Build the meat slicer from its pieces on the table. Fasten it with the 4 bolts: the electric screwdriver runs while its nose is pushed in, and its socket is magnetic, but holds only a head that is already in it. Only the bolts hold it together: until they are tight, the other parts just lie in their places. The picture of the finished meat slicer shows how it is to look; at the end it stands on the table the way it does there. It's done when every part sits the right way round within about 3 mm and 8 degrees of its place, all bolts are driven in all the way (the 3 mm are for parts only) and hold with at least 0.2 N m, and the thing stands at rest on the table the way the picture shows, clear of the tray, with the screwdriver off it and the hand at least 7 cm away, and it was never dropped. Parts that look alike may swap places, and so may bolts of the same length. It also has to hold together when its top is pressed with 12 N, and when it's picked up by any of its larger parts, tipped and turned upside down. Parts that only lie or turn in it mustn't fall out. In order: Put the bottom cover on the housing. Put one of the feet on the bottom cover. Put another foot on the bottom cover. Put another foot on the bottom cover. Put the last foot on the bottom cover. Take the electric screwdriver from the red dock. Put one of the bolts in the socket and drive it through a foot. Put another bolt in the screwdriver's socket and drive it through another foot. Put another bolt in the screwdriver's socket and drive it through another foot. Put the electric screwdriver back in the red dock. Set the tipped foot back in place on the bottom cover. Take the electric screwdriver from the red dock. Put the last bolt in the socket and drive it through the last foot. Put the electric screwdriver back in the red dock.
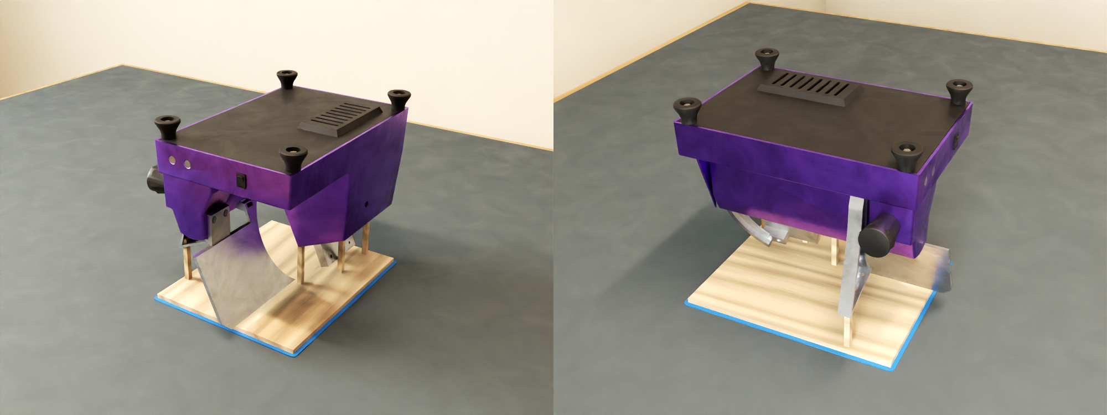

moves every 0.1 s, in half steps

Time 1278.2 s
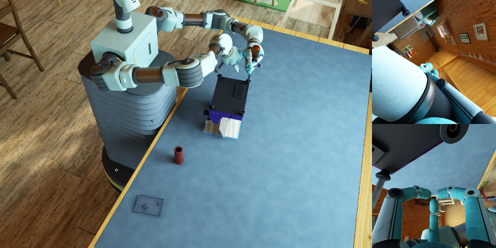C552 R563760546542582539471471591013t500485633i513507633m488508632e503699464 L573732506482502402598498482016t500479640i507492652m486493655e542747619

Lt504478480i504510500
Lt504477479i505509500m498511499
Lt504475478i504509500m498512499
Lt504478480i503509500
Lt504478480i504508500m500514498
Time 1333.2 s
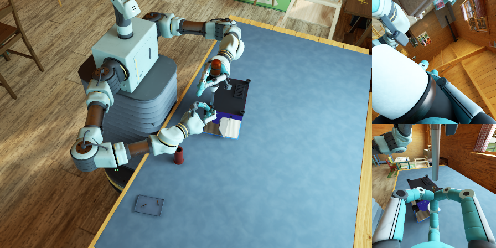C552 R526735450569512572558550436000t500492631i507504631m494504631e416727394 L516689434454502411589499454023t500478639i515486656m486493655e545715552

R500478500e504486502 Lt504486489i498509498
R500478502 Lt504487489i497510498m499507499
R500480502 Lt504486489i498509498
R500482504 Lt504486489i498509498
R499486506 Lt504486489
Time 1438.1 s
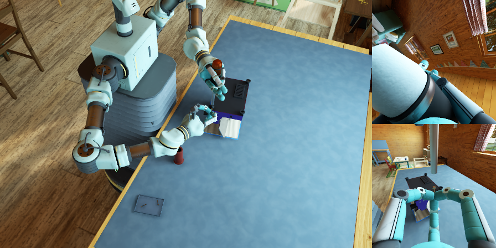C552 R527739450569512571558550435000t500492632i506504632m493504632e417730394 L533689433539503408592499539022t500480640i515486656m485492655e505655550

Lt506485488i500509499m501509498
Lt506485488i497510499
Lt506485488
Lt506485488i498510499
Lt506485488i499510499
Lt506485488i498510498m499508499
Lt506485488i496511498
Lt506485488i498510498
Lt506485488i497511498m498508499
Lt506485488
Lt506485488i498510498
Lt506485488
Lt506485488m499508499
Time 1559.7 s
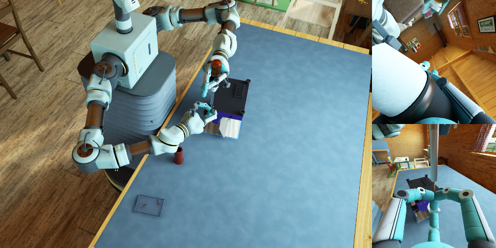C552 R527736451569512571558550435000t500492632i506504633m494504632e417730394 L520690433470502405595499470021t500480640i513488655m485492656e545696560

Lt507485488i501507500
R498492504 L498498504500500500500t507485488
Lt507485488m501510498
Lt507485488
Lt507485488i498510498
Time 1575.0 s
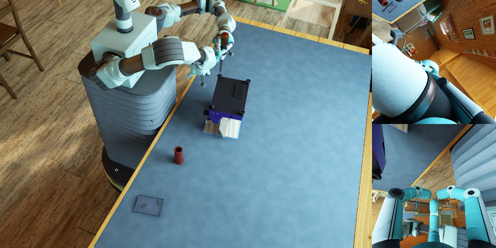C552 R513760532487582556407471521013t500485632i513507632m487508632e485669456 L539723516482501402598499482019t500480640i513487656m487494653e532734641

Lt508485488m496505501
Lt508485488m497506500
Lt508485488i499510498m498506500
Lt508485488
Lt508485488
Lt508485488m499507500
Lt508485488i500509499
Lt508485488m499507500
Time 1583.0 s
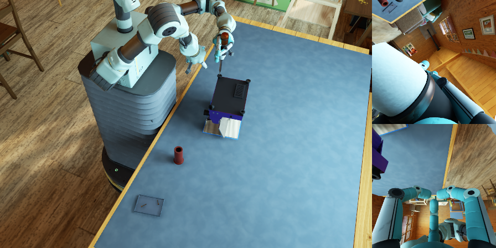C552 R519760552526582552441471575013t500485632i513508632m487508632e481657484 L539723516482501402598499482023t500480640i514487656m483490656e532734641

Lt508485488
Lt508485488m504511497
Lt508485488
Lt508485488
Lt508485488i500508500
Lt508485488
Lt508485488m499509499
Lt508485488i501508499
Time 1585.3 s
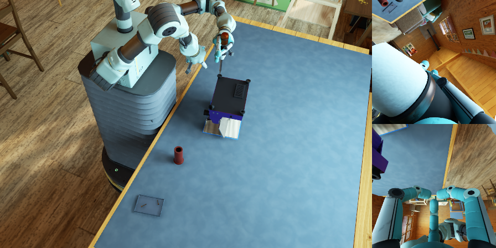C552 R519760552526582552441471575013t500485632i513508632m487508632e481657484 L539723516482501402598499482021t500480640i515486656m486492655e532734641

Lt508485488
Lt508485488
Lt508485488i498510498
Lt508485488
Lt508485488
Lt508485488i500509499
Lt508485488
Lt508485488
Lt508485488m498508500
Lt508485488
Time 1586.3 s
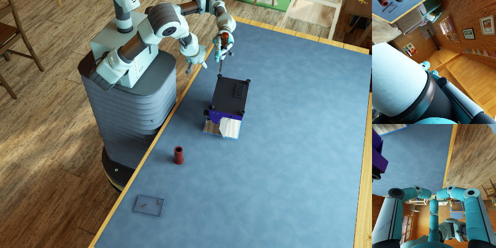C552 R519760552526582552441471575013t500485632i513508632m487508632e481657484 L539723516482501402598499482022t500480640i512488655m482491656e532734641

Lt508485488
Lt508485488m502511498
Lt508485488
Lt508485488i501509499m505513497
Lt508485488m506513496
Lt508485488m507513496
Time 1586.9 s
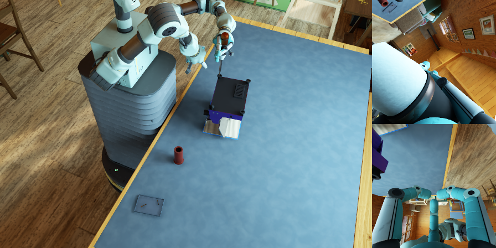C552 R519760552526582552441471575013t500485632i513508632m487508632e481657484 L539723516482501402598499482022t500480640i512488655m482491656e532734641

Lt508485488m507514496
Lt508485488m501510497
Lt508485488m500510497
Lt508485488i501508500m499510497
Lt508485488m500510497
Lt508485488m503511496
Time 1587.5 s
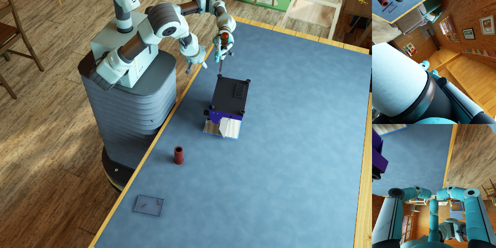C552 R519760552526582552441471575013t500485632i513508632m487508632e481657484 L539723516482501402598499482021t500480640i515487656m486492655e532734641

Lt508486489i501508499m499509497
Lt508485488i501508499m496508499
L496500498t508485488i500508499m494507500
L496504496t508485488i498509499m493505501
L496508496t508485488
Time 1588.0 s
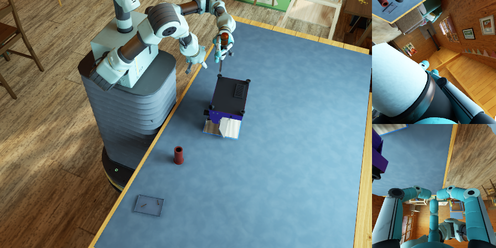C552 R519760552526582552441471575013t500485632i513508632m487508632e481657484 L539723516482501402598499482020t500480640i514487656m487494653e532734641

L498508498t508485488i498510498m494505501
L498508498t508485488i499509499
L498508498t508485488i499510498m495506501
L496506498t508485488m497507500
L496504498t508485488m499508499
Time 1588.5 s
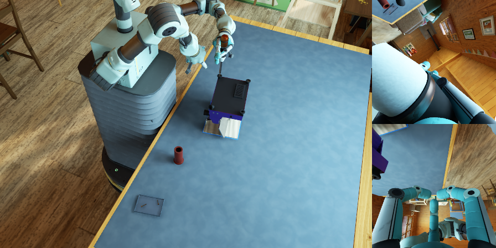C552 R519760552526582552441471575013t500485632i513508632m487508632e481657484 L539726516482501402598499482021t500480640i511488655m482491656e532736641

L496504498t508485488i500509499m501509499
L494506497t508485488i501508500
L493506495t508485488i502508500
L493506493502500498500t508485488
L495502492t508485488m502509498
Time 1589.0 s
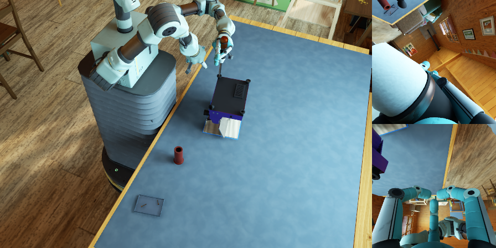C552 R519760552526582552441471575013t500485632i513508632m487508632e481657484 L539727515482501402598499482023t500480640i513487655m482491656e532737641

L497500492t508485488m503510498
L498498496t508485488
L498496500t508485488m501509498
L496496502t508485488
L494496503t508485488m501509498
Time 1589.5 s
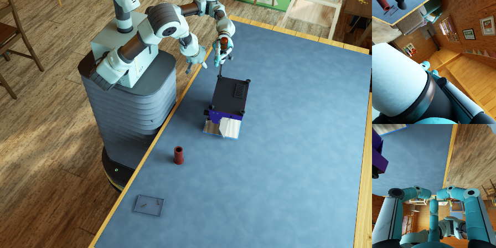C552 R519760552526582552441471575013t500485632i513508632m487508632e481657484 L539728515482501402598498482020t500480640i512488655m485492655e532737640

L492498501t508485488
L492498497t508485488m500508498
Lt508485488
L497496494t508485488m499507499
Lt508485488m498507500
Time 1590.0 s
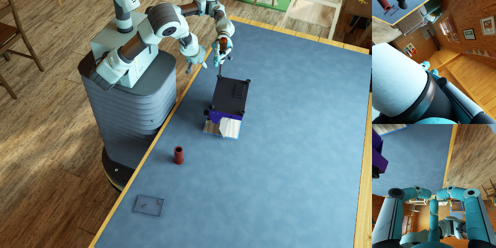C552 R519760552526582552441471575013t500485632i513508632m487508632e481657484 L538728515482501402598498482018t500480640i512488655m487494654e532737640

L500496500t508485488
Lt508485488
Lt508485488
Lt508485488i501510499m499508499
Lt508485488
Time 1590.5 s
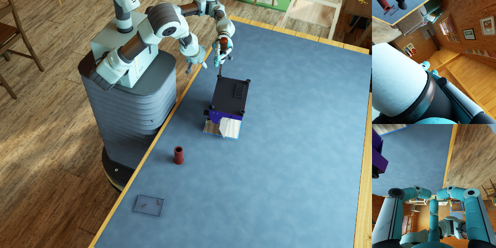C552 R519760552526582552441471575013t500485632i513508632m487508632e481657484 L538728515482501402598498482020t500480640i512488655m485492655e532737640

Lt508485488
Lt508485488i501509499
Lt508485488
Lt508485488
Lt508485488
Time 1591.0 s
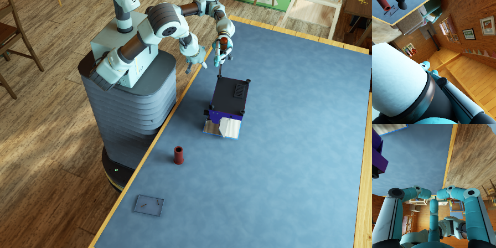C552 R519760552526582552441471575013t500485632i513508632m487508632e481657484 L538728515482501402598498482020t500480640i512488655m485492655e532737640

Lt508485488
Lt508485488
Lt508485488m499508500
Lt508485488
Lt508485488
L496496500t508485488
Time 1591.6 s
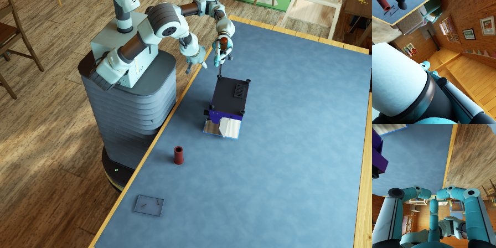C552 R519760552526582552441471575013t500485632i513508632m487508632e481657484 L538728515482501402598498482022t500480640i512488655m482490657e532737640

L496498504t508485488i502508500
L497500508t508485488
L497506506t508485488
L496510504t508485488i500509499m503511498
L496512500t508485488i499510498
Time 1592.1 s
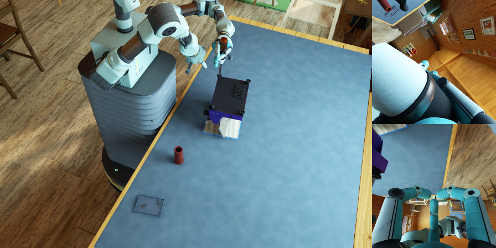C552 R519760552526582552441471575013t500485632i513508632m487508632e481657484 L538729516482501402598498482024t500480640i515487656m482490657e531738641

L496512498t508485488i499510498m503511497
L497510494t508485488
Lt508485488i500509499m502510497
L497504492t508485488i500509499
Lt508485488
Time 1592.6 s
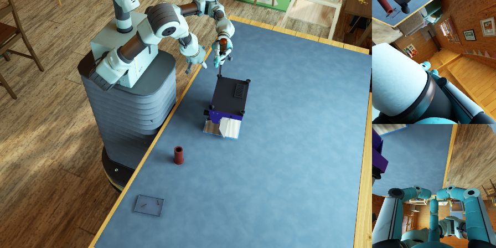C552 R519760552526582552441471575013t500485632i513508632m487508632e481657484 L538730515482502402598498482018t500480640i511489655m487493654e531737641

L497502494t508485488m499508500
L499502494t508485488
L498502498t508485488i501508500
Lt508485488
L496502500t508485488i502508500m501509498
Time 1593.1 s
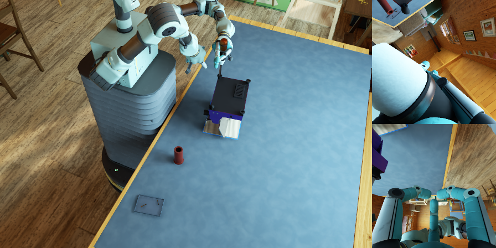C552 R519760552526582552441471575013t500485632i513508632m487508632e481657484 L539730515482503402598498482022t500480640i514487656m484491656e532737641

L494504501t508485488m500509498
L492504499t508485488i501508499m501510498
L492502497t508485488
Lt508485488i500509499m501509499
L493502495498500502500t508485488i500509499
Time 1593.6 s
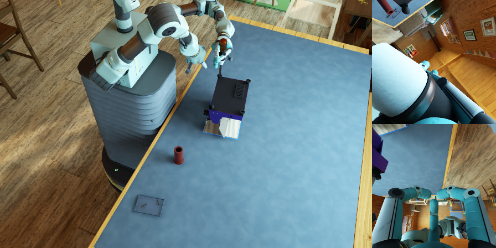C552 R519760552526582552441471575013t500485632i513508632m487508632e481657484 L538730515482503402598497482021t500480640i514487656m485492655e532737641

L495504492t508485488i499509499
Lt508485488m501510498
L497502494t508485488m501510498
L500502496t508485488m501510498
L498502498t508485488m501510498
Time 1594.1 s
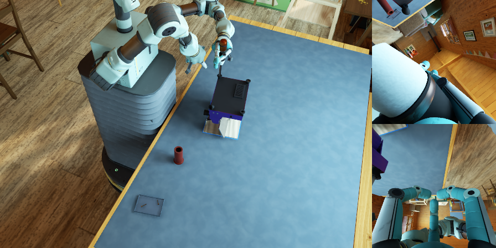C552 R519760552526582552441471575013t500485632i513508632m487508632e481657484 L538731515482503402598498482020t500480640i513488656m485492655e532737641

Lt508485488
L496504498t508485488
Lt508485488
Lt508485488
Lt508485488i499509498
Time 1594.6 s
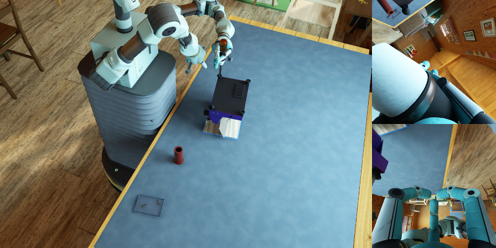C552 R519760552526582552441471575013t500485632i513508632m487508632e481657484 L538731515482503402598498482020t500480640i513488656m486493655e532737641

Lt508485488m499509499
Lt508485488
Lt508485488i499509499m498509499
Lt508485488i499509499
L496504496t508485488i500508499
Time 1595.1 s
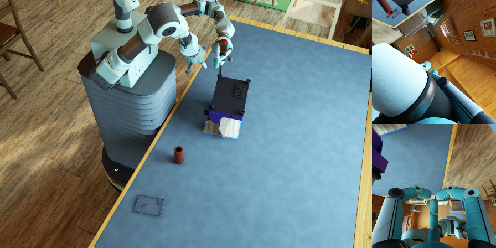C552 R519760552526582552441471575013t500485632i513508632m487508632e481657484 L538731515482503402598498482018t500480640i510489654m485492655e532737641

Lt508485488i501507500
Lt508485488
Lt508485488i502507500
Lt508485488i501508499m499509499
Lt508485488
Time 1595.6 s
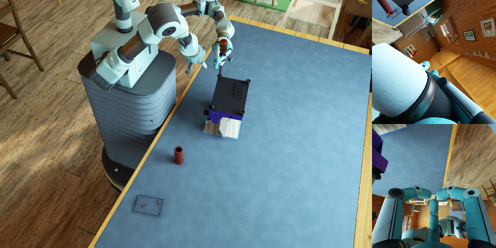C552 R519760552526582552441471575013t500485632i513508632m487508632e481657484 L538731515482503402598498482021t500480640i513488655m484492655e532738641

L496504496t508485488
Lt508485488
Lt508485488
Lt508485488
Lt508485488
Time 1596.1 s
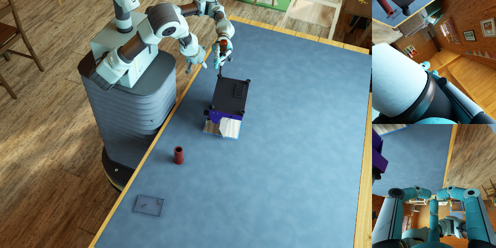C552 R519760552526582552441471575013t500485632i513508632m487508632e481657484 L538732515482503402598498482021t500480640i512488655m484492656e532738641

Lt508485488m501510499
Lt508485488i502508500
Lt508485488
Lt508485488
Lt508485488m504512497
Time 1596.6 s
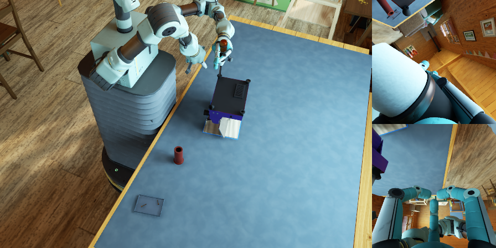C552 R519760552526582552441471575013t500485632i513508632m487508632e481657484 L539732515482503402598498482024t500480640i514487656m481490657e532738641

Lt508485488m505513497
Lt508485488e495540492
Lt508485488
Lt508485488i499509499
Lt508485488
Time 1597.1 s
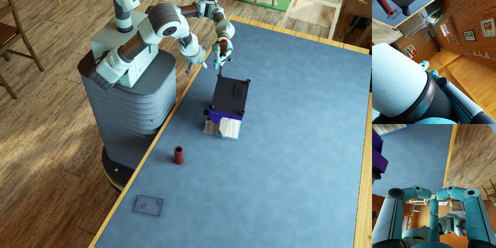C552 R519760552526582552441471575013t500485632i513508632m487508632e481657484 L539732515482503402598498482022t500480640i514486656m484492656e531741640

Lt508485488i499510499
Lt508485488m501510498
Lt508485488
Lt508485488i500509499
Lt508485488m501510498
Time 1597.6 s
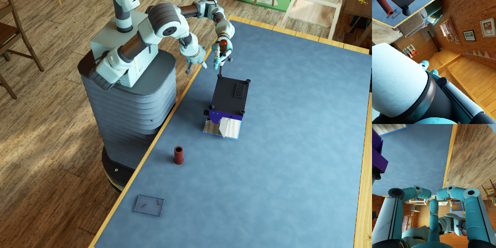C552 R519760552526582552441471575013t500485632i513508632m487508632e481657484 L539732515482503402598498482022t500480640i515486656m485492655e531741640

L494502497t508485488
Lt508485488i498510498m500510498
L494504497t508485488
Lt508485488i498511498
Lt508485488
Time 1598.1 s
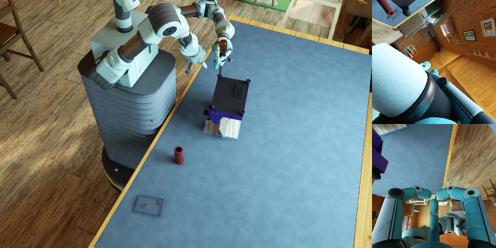C552 R519760552526582552441471575013t500485632i513508632m487508632e481657484 L538732515482503402598498482018t500480640i511489655m487493655e531741640

Lt508485488m498509499
Lt508485488i500509499
L496504498t508485488m498508499
Lt508485488i501508499m499509499
Lt508485488
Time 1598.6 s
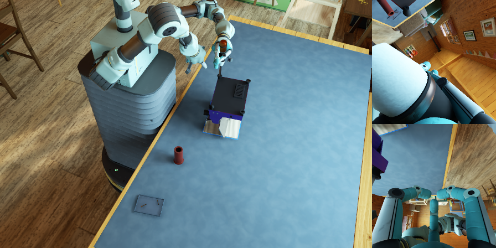C552 R519760552526582552441471575013t500485632i513508632m487508632e481657484 L538732515482503402598498482018t500480640i511489655m486493655e531742640

L496502496t508485488
Lt508485488i501508499m499509499
Lt508485488m499509499
L496504496t508485488
Lt508485488i501508500
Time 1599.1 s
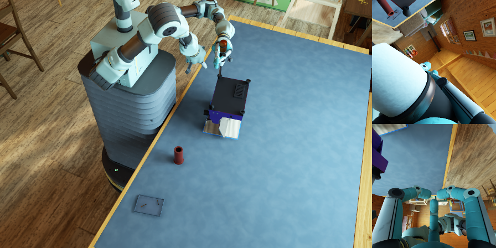C552 R519760552526582552441471575013t500485632i513508632m487508632e481657484 L538732515482503402598498482019t500480640i510489654m484492656e531741640

Lt508485488
Lt508485488i502507500
Lt508485488i503507500
Lt508485488
Lt508485488m501510498
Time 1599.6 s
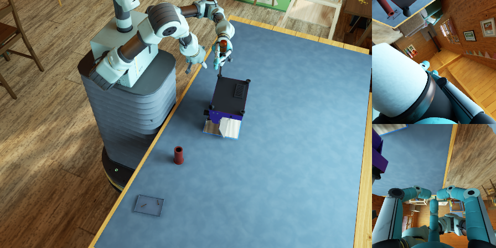C552 R519760552526582552441471575013t500485632i513508632m487508632e481657484 L538732515482503402598498482022t500480640i514487656m484492656e531741640

Lt508485488
Lt508485488
Lt508485488
Lt508485488i500508499
Lt508485488
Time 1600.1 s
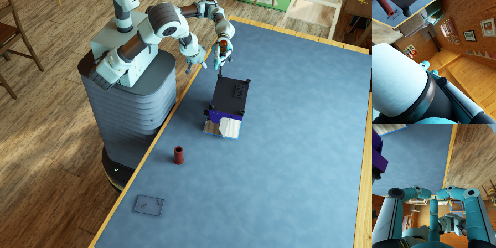C552 R519760552526582552441471575013t500485632i513508632m487508632e481657484 L539732515482503402598498482020t500480640i513487656m486493655e531741640

Lt508485488
Lt508485488
Lt508485488i501508499m499509499
Lt508485488
Lt508485488
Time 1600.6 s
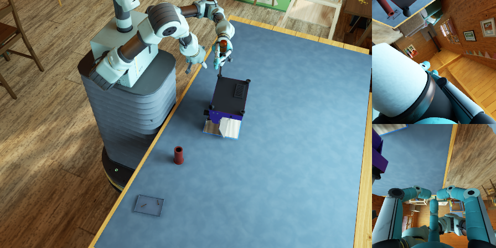C552 R519760552526582552441471575013t500485632i513508632m487508632e481657484 L539732515482503402598498482020t500480640i512488655m485492655e531741640

Lt508485488i500508500
Lt508485488
Lt508485488i500508499
Lt508485488
Lt508485488i495513497
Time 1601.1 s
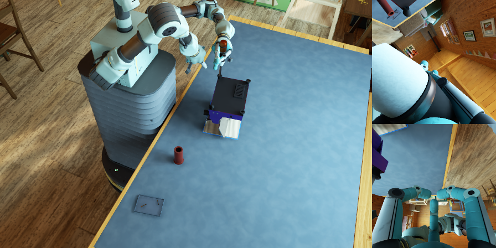C552 R519760552526582552441471575013t500485632i513508632m487508632e481657484 L538732515482503402598498482023t500480640i515485656m484492655e531742640

Lt508485488i494514497
Lt508485488i498512498
L496502498t508485488i494514496m501509499
Lt508485488i500511498
Lt508485488i494515496
Lt508485488i500512497m501509499
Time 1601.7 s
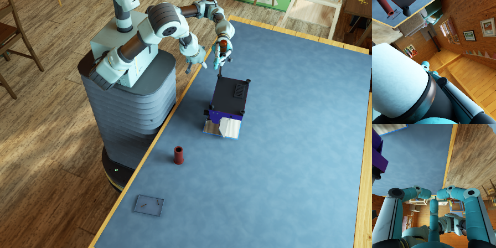C552 R519760552526582552441471575013t500485632i513508632m487508632e481657484 L538732515482503402598498482024t500480640i513486656m480490657e531742640

Lt508486488i495515495m503510498
Lt508485488i498513496m504511498
Lt508486489i503508498m505512497
Lt508486489i504506499m505512497
Lt508486489i504506500m503511498
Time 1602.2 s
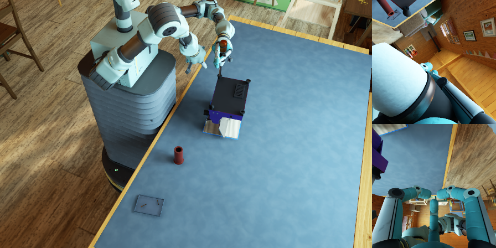C552 R519760552526582552441471575013t500485632i513508632m487508632e481657484 L539732515482503402598498482017t500480640i508492652m485492656e531742640

Lt508485488i506505501m503511497
Lt508486489i507504501
Lt508485488i506504501
Lt508485488i506504502
Lt508486489m499509499
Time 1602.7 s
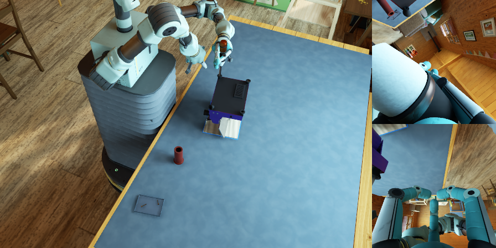C552 R519760552526582552441471575013t500485632i513508632m487508632e481657484 L539732515482503402598498482017t500480640i512490654m488494654e531742640

Lt508485488i503505501m498508499
Lt508485488
Lt508486489m499509499
Lt508485488m500509499
Lt508485488m499509499
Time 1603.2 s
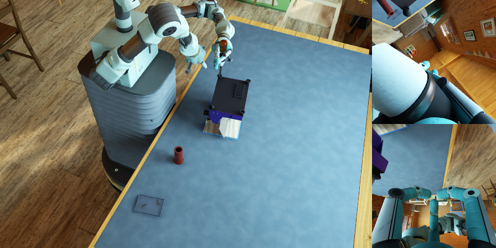C552 R519760552526582552441471575013t500485632i513508632m487508632e481657484 L538732515482503402598498482020t500480640i513488655m486493655e531742640

Lt508486488m498509499
Lt508485488i501507500
Lt508486489
Lt508487490i501506500
Lt508485488
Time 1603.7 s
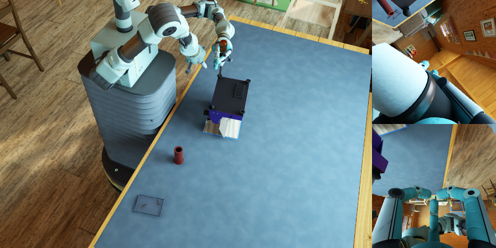C552 R519760552526582552441471575013t500485632i513508632m487508632e481657484 L538732515482503402598498482021t500480640i514486656m485492655e531742640

Lt508485488m498509499
Lt508485488i499508499
Lt508485488
Lt508485488i499509499
Lt508485488i499509499
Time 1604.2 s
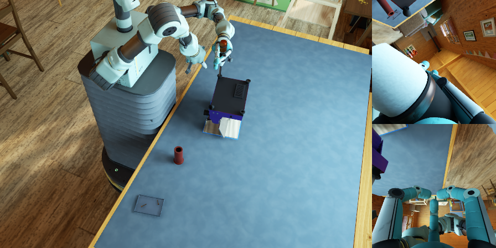C552 R519760552526582552441471575013t500485632i513508632m487508632e481657484 L538732515482503402598498482021t500480640i514487656m485492655e531742640

Lt508485488
Lt508486488i499509499
Lt508485488i499509499
Lt508486488
Lt508487489
